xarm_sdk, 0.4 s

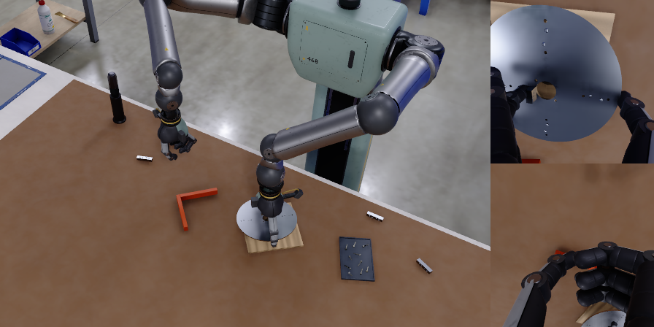R 468 -347 132, 0 0 -100, -95 31 0, 0, tips 0 -1 145, 23 11 108, 0 11 108, -23 11 108. L 512 14 68, -4 2 -100, 77 64 -2, 106, tips 0 64 145, 23 -87 141, 0 -60 147, -23 -87 141. Base. Camera 1501 451 1477, -60 -32 -73, -49 87 2
right.set_servo_cartesian([468.0, -347.0, 131.6, 179.8, 0.2, -108.1])
right.set_gripper_position(0)
right.move_thumb(0.0, -0.6, 145.3)
right.move_index(23.0, 11.1, 108.2)
right.move_middle(0.0, 11.1, 108.2)
right.move_ring(-23.0, 11.1, 108.2)
left.set_servo_cartesian([511.9, 13.8, 67.5, -179.0, -2.5, 129.8])
left.set_gripper_position(711)
left.move_thumb(0.0, 63.6, 145.5)
left.move_index(23.0, -87.5, 141.1)
left.move_middle(0.0, -59.6, 147.2)
left.move_ring(-23.0, -87.4, 141.1)
base.move(0.0, 0.0, 0.0)

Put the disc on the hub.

right.set_servo_cartesian([468.0, -346.9, 131.7, 179.8, 0.2, -108.1])
right.move_thumb(0.0, -0.7, 145.3)
right.move_index(23.0, 11.2, 108.1)
right.move_middle(0.0, 11.2, 108.1)
right.move_ring(-23.0, 11.2, 108.1)
left.set_servo_cartesian([512.0, 13.2, 60.7, -178.7, -2.4, 129.5])
left.set_gripper_position(614)
left.move_thumb(0.0, 39.3, 147.0)
left.move_index(23.0, -88.0, 140.8)
left.move_middle(0.0, -22.6, 146.2)
left.move_ring(-23.0, -88.8, 140.1)
